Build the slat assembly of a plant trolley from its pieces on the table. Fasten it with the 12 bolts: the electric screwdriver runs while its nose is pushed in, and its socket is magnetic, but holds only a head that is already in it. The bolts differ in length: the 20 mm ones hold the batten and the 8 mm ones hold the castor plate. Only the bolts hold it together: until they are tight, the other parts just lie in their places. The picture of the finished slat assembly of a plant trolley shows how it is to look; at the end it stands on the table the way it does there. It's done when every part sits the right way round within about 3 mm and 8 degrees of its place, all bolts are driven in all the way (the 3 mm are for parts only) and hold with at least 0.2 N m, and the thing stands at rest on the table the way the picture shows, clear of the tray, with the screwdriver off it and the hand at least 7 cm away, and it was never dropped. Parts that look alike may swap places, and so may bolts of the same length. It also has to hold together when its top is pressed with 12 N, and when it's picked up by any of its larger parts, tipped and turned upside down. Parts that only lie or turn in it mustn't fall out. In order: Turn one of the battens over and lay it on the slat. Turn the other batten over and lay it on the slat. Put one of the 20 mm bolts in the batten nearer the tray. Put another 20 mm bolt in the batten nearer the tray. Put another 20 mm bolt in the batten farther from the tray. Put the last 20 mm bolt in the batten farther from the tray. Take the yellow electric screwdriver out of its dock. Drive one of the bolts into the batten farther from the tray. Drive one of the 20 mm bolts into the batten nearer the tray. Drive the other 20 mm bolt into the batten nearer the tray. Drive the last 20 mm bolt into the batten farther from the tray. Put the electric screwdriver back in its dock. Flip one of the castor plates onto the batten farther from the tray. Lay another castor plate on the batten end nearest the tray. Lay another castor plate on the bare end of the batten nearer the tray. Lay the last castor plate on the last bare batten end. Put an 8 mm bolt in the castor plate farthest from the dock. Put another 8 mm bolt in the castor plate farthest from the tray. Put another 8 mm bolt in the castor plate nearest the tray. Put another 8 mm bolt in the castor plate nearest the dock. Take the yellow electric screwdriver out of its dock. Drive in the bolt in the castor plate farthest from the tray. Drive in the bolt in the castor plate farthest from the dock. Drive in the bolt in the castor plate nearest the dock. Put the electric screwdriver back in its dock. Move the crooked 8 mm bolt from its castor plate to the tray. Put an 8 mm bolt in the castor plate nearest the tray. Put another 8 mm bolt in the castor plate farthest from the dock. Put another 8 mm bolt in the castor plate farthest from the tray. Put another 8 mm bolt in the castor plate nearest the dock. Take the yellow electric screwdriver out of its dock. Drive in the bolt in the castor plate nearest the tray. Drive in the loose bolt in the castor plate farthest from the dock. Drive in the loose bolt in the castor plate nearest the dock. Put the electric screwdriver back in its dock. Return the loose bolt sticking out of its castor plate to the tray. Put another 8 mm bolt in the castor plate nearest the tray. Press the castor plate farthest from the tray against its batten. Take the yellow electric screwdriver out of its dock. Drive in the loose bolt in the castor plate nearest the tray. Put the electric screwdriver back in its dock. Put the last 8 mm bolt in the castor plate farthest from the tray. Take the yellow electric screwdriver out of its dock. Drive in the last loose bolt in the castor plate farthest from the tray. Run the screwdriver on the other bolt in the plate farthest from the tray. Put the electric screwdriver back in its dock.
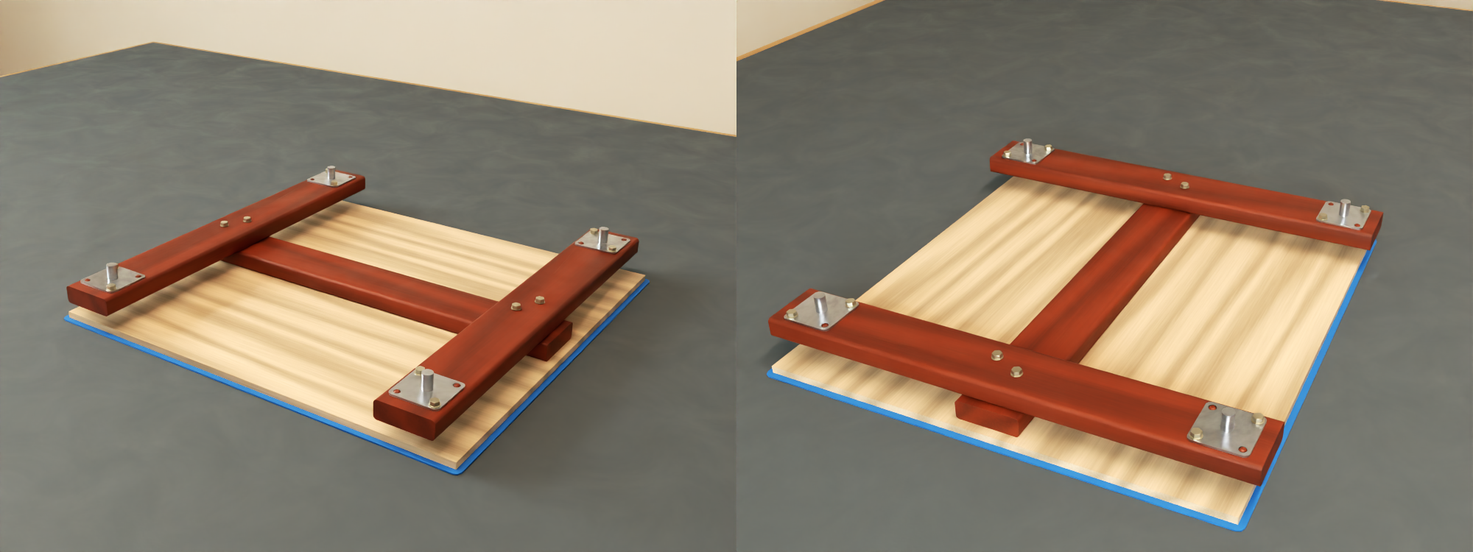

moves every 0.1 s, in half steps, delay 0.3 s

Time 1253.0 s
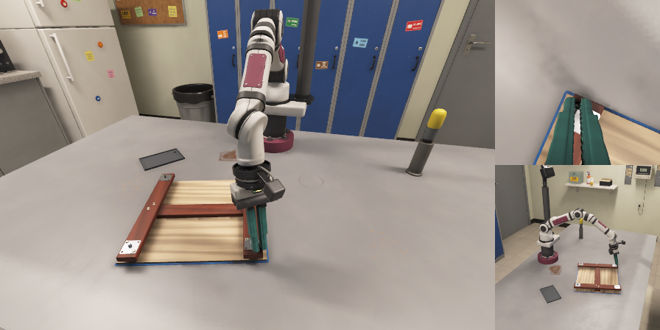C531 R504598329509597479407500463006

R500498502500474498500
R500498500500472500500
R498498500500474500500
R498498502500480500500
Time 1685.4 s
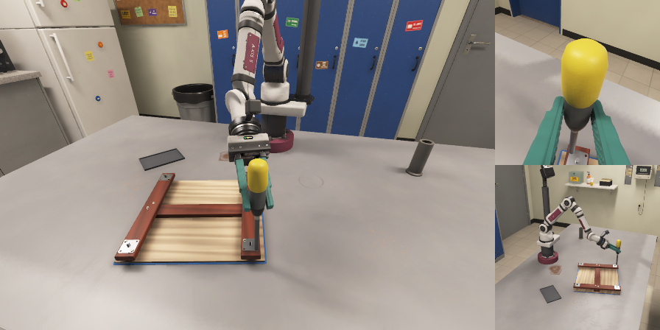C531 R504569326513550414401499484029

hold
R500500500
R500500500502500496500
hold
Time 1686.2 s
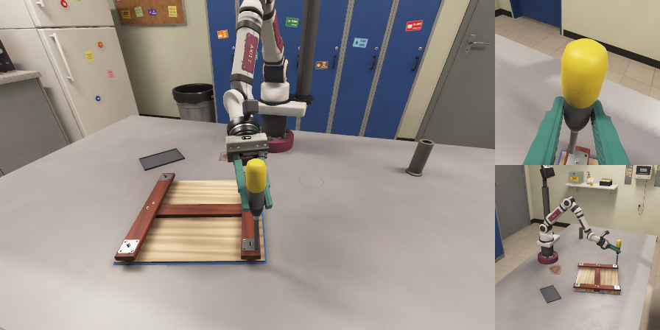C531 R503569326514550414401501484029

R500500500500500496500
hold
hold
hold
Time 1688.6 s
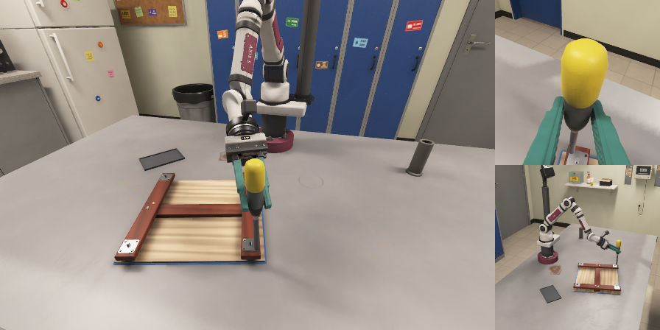C531 R503569326515549414401502484029

hold
hold
hold
hold
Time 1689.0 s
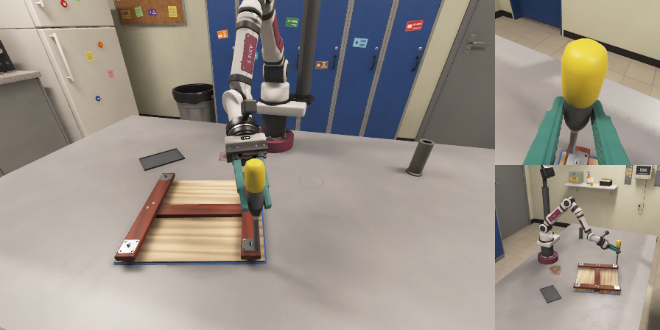C531 R503569326515549414401502484029

hold
hold
hold
hold
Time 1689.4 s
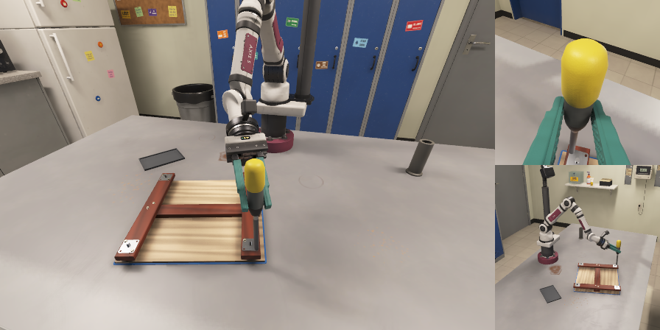C531 R503569326515549414401502484029

hold
hold
hold
hold
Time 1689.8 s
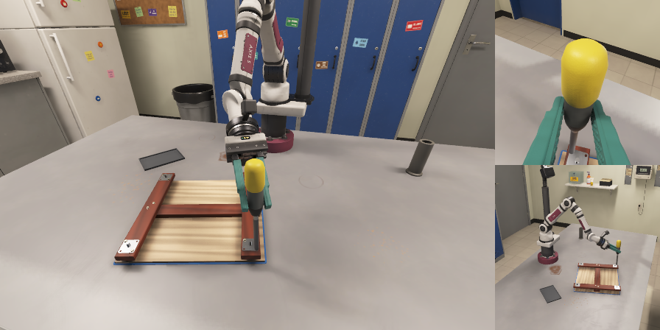C531 R503569326515549414401502484029

hold
hold
hold
hold
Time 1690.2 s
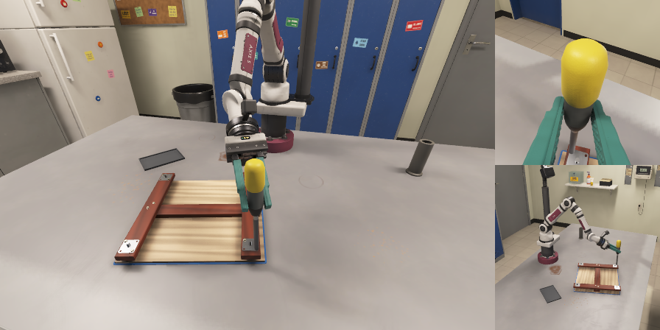C531 R503569326515549414401502484029

hold
hold
hold
hold
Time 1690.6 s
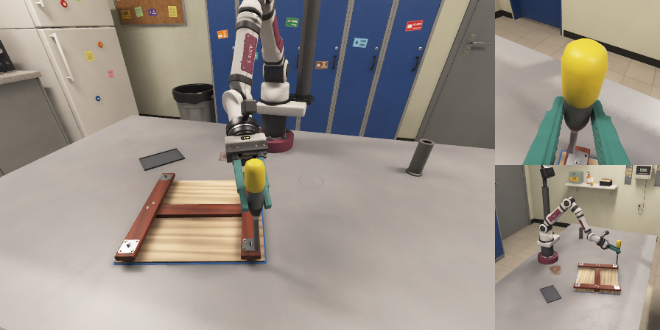C531 R503569326515549414401502484029

hold
hold
hold
hold
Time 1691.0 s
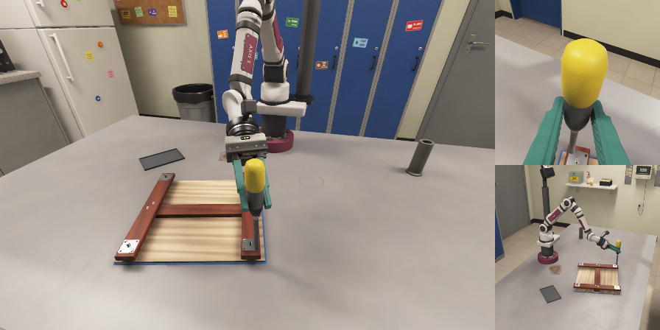C531 R503569326515549414401502484029

hold
hold
hold
hold
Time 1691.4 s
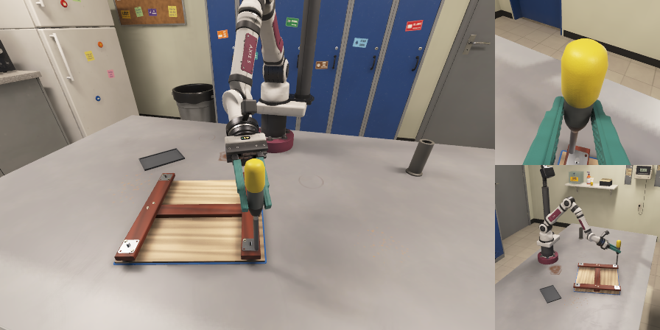C531 R503569326515549414401502484029

hold
hold
hold
hold
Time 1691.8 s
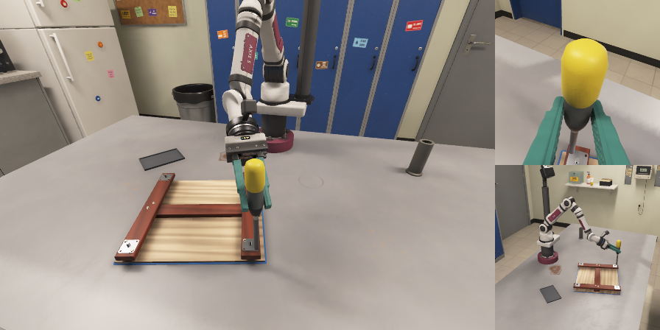C531 R503569326515549414401502484029

hold
R500502500
hold
R502504500
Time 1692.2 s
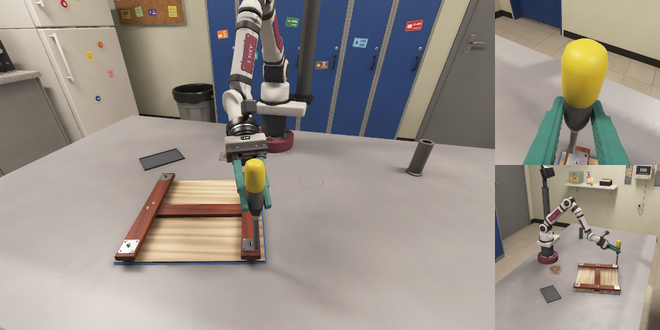C531 R503569326515549414401502484029

R502506500
R502506500
R502506500
hold
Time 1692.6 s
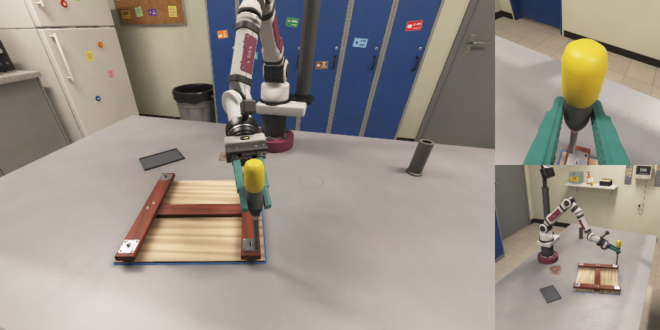C531 R503569326515549414401502484029

hold
hold
hold
hold
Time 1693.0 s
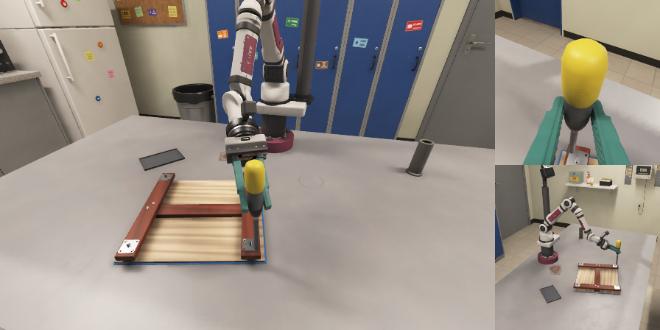C531 R503569326515549414401502484029

hold
hold
hold
hold
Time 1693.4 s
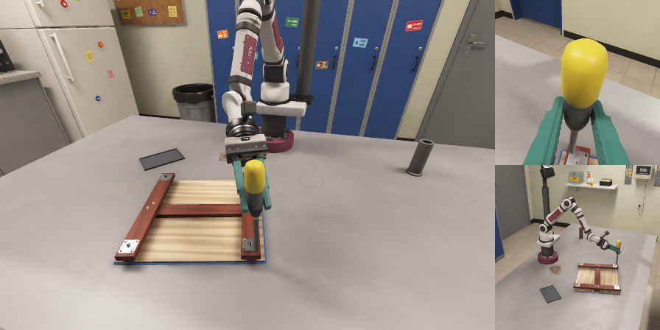C531 R503569326515549414401502484029

hold
hold
hold
hold
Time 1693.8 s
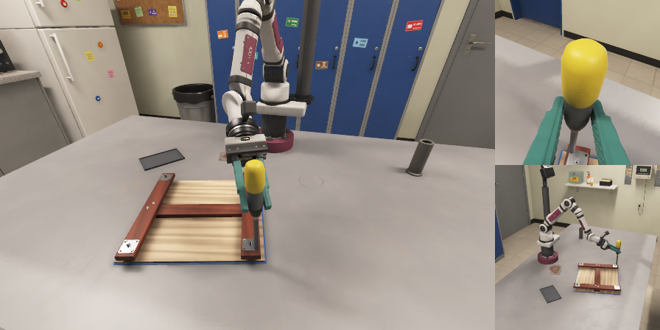C531 R503569326515549414401502484029

R502506502
hold
hold
hold
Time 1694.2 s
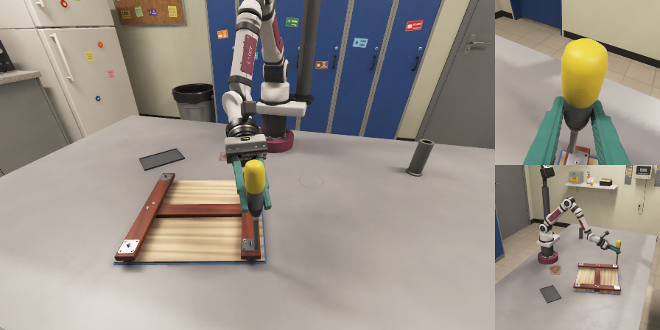C531 R503569326515549414401502484029

hold
hold
hold
hold
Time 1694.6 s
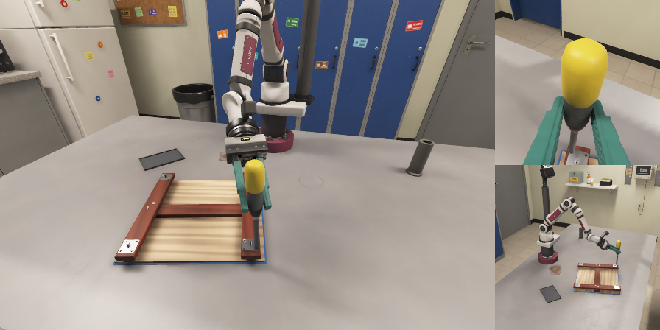C531 R503569326515549414401502484029

hold
hold
hold
hold
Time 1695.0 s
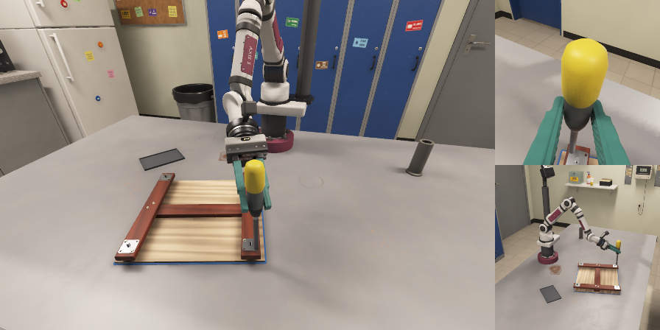C531 R503569326515549414401502484029

hold
hold
hold
hold
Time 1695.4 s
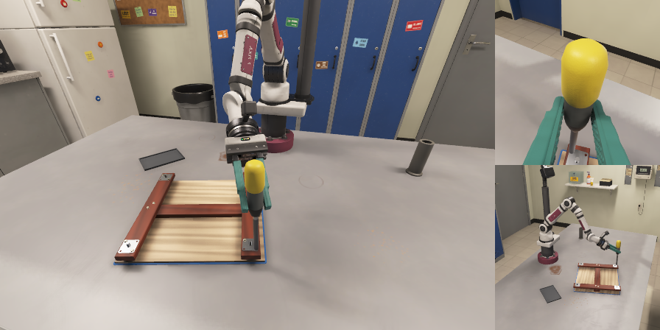C531 R503569326515549414401502484029

hold
hold
hold
hold
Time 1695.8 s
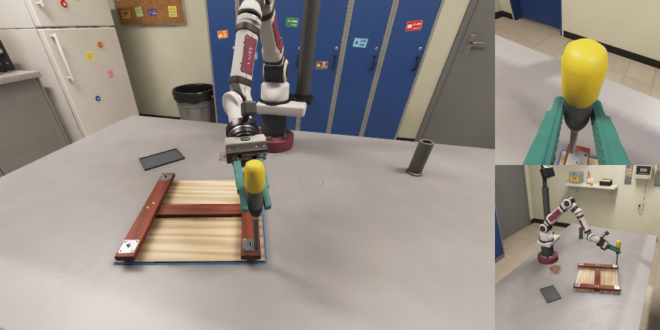C531 R503569326515549414401502484029

hold
hold
hold
hold
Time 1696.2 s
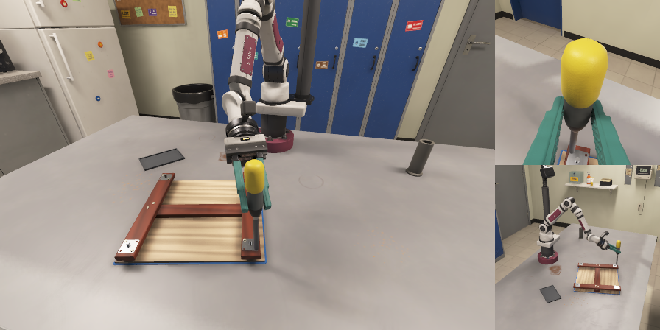C531 R503569326515549414401502484029

hold
hold
hold
hold
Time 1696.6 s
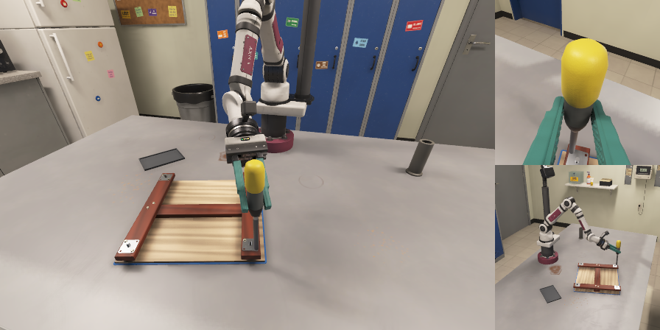C531 R503569326515549414401502484029

hold
hold
hold
hold
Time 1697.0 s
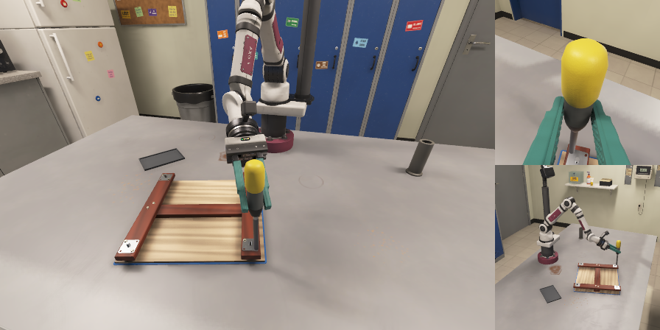C531 R503569326515549414401502484029

hold
hold
hold
hold
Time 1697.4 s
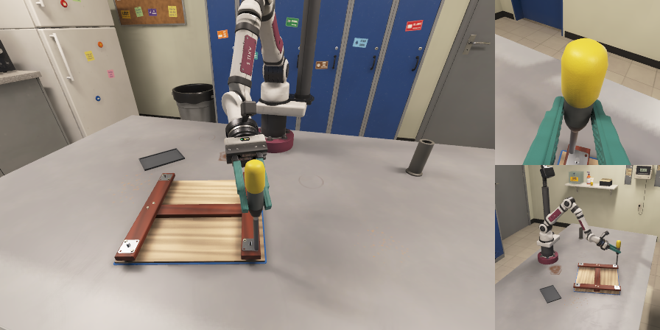C531 R503569326516549414401502483029

hold
hold
hold
hold
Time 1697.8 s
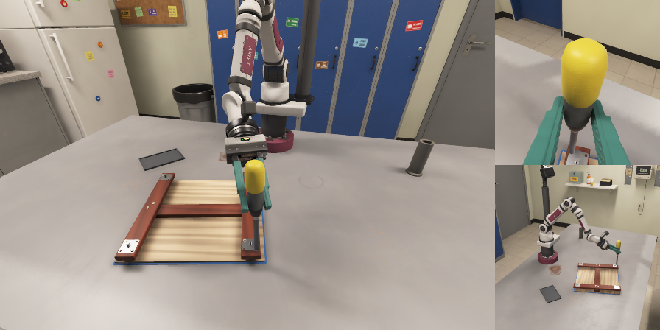C531 R503569326515549414401502484029

hold
hold
hold
hold
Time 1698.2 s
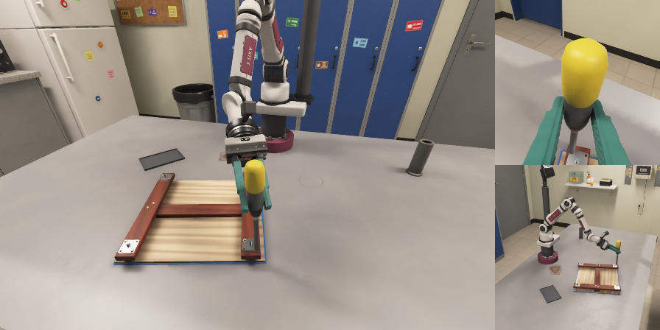C531 R503569326515549414401502484029

hold
hold
hold
hold
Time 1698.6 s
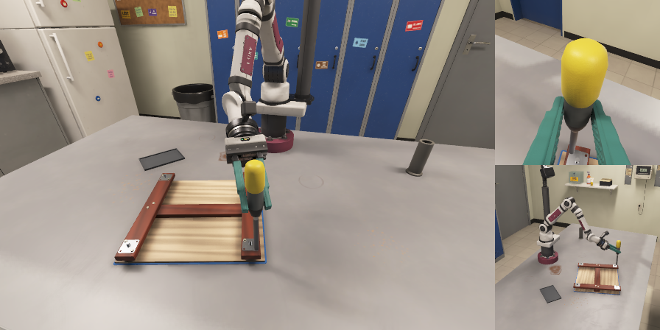C531 R503569326515549414401502484029

hold
hold
hold
hold
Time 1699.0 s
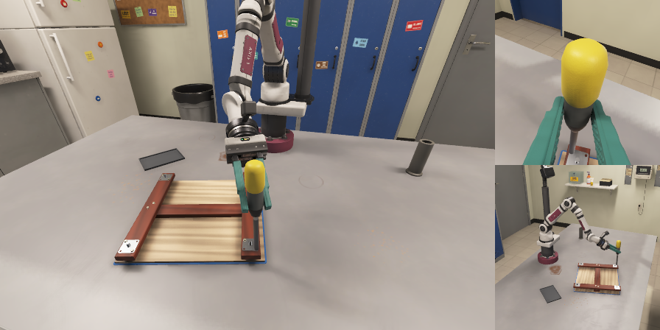C531 R503569326515549414401502484029

hold
hold
hold
hold
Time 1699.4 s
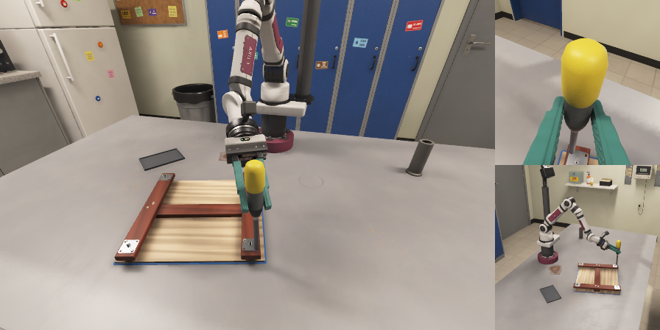C531 R503569326515549414401502484029

hold
hold
hold
hold
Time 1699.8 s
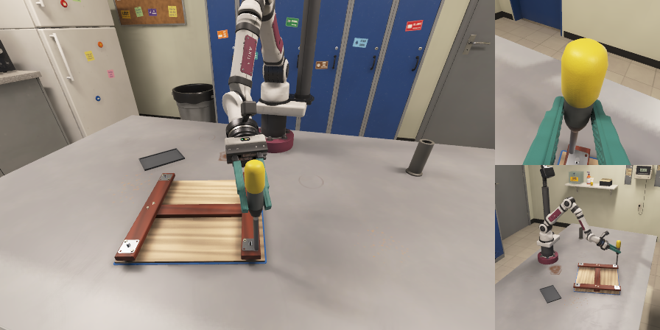C531 R503569326515549414401502484029

hold
hold
hold
hold
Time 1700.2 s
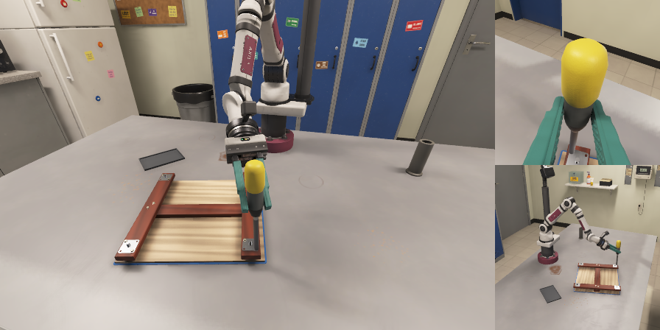C531 R503569326515549414401502484029

hold
hold
hold
hold
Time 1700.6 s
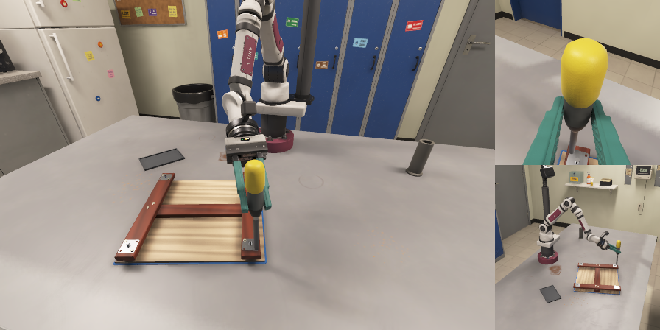C531 R503569326515549414401502484029

hold
hold
hold
hold
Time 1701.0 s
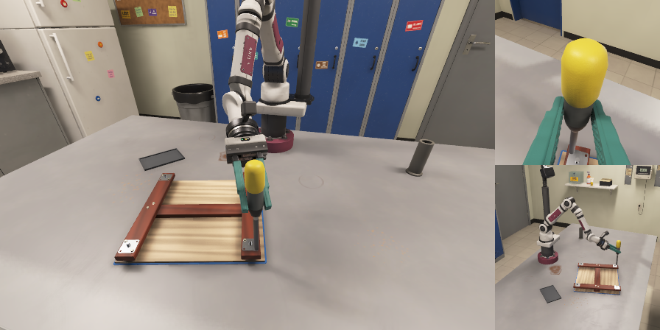C531 R503569326515549414401502484029

hold
hold
hold
hold
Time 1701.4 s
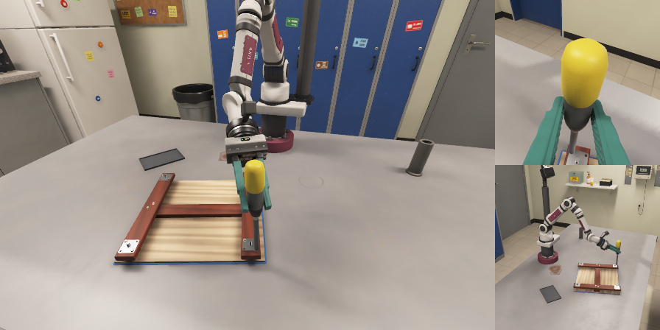C531 R503569326515549414401502484029

hold
hold
hold
hold
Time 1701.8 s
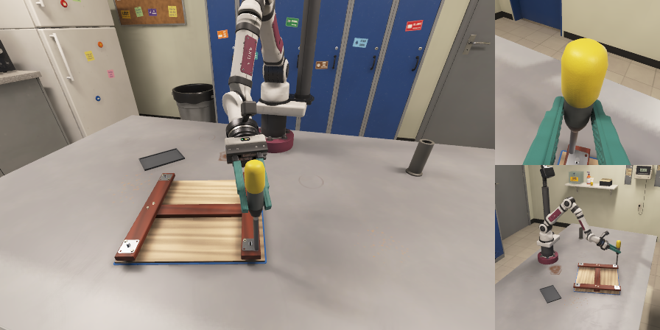C531 R503569326515549414401502484029

hold
hold
hold
hold
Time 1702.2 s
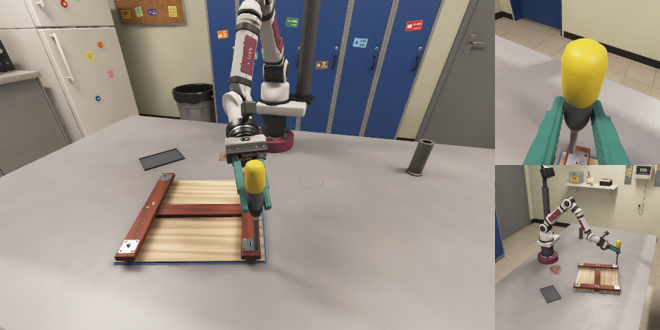C531 R503569326515549414401502484029

hold
hold
hold
hold
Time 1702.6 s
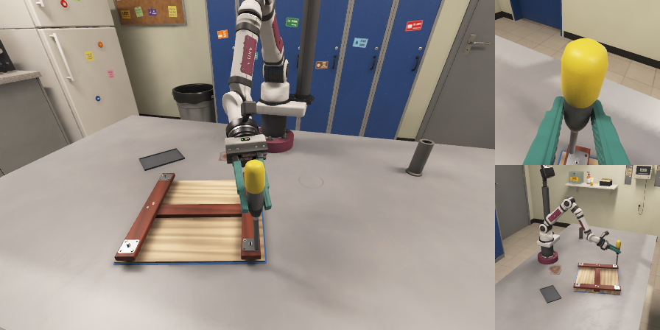C531 R503569326515549414401502484029

hold
hold
hold
hold
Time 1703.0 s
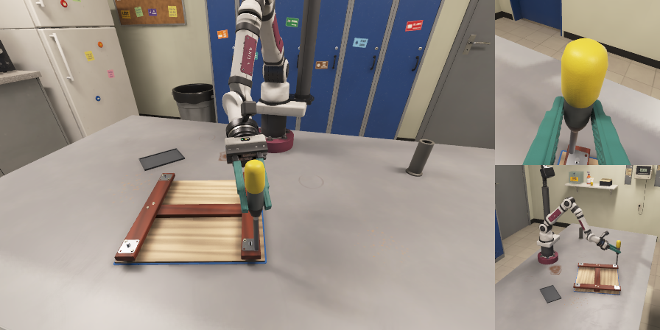C531 R503569326515549414401502484029

hold
hold
R502504500
hold
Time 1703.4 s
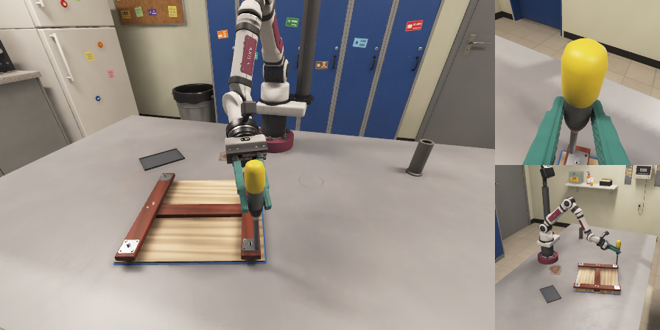C531 R503569326515549414401502484029

hold
R502506500
hold
R502506500
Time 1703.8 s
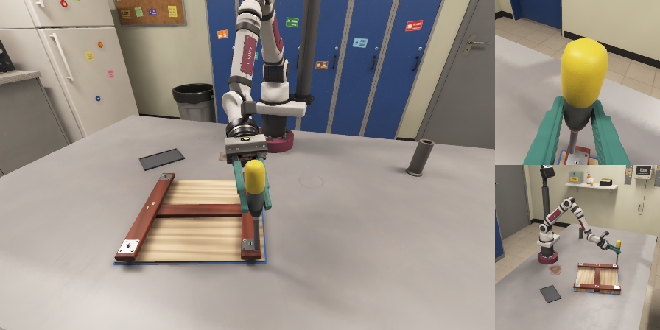C531 R503569326515549414401502484029

hold
R502506500
hold
hold
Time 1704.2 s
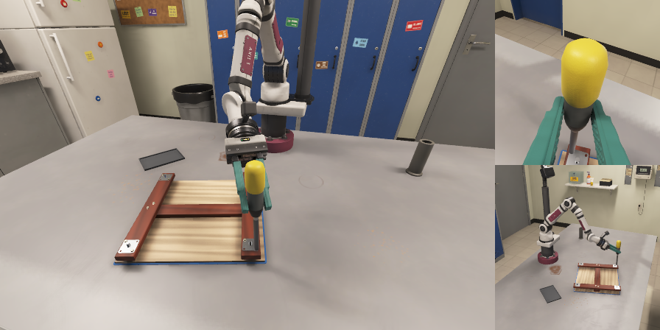C531 R503570326515549414401502484029

hold
hold
R500506500
hold
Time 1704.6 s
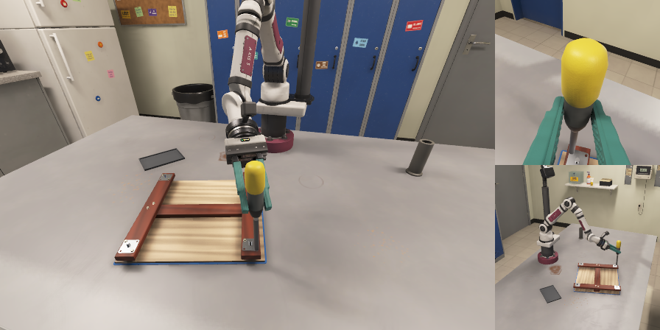C531 R503570326516549414401502483029

hold
hold
hold
hold
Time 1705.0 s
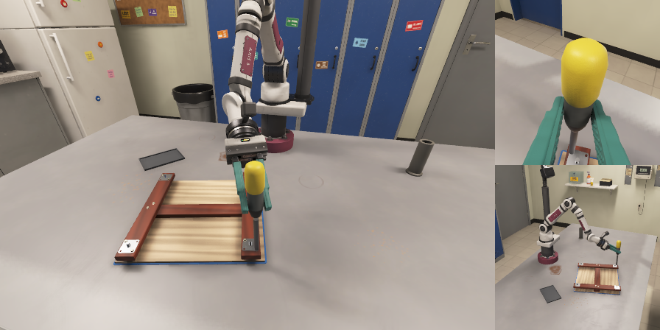C531 R503570326515549414401503484029

hold
hold
hold
hold
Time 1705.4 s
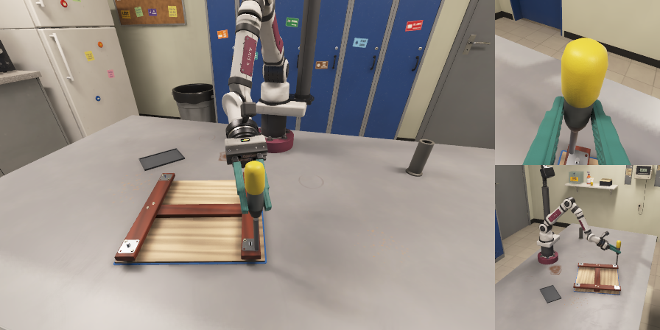C531 R503570326515549414401503484029

hold
hold
hold
hold
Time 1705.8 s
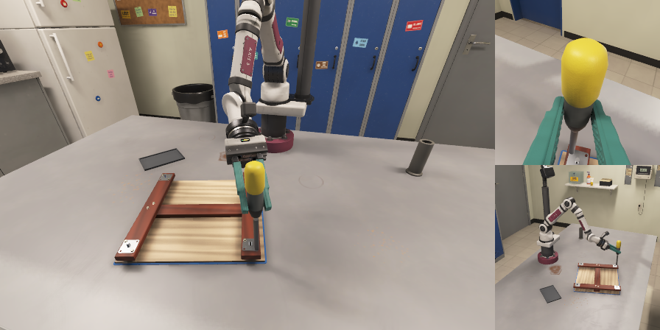C531 R503570326515549414401503484029

hold
hold
hold
hold
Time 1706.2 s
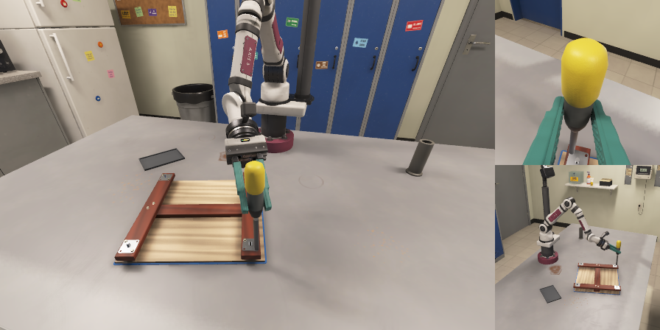C531 R503570326515549414401503484029

hold
hold
hold
hold
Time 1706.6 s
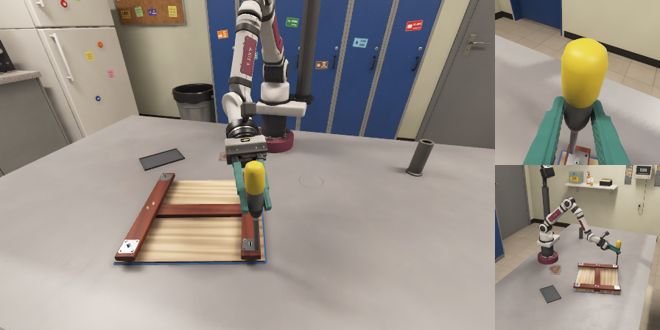C531 R503570326515549414401503484029

hold
hold
hold
hold
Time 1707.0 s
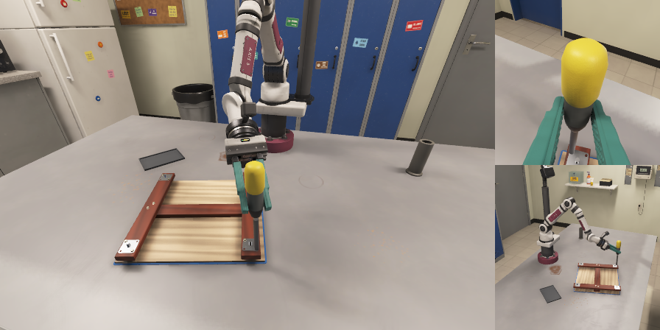C531 R503570326515549414401503484029

hold
hold
hold
hold
